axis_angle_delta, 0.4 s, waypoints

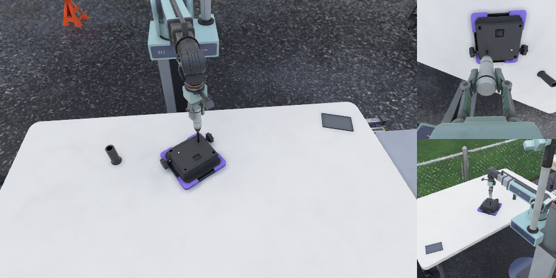R 600 82 258, 0 1 -100, 51 -86 -1, 34. Base. Camera 1258 71 949, -61 5 -79, 9 100 0

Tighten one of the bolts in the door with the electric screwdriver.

position: 0.0 0.0 -0.3; rotation: 0.79 -0.50 -0.36 0.1; gripper: 2.4
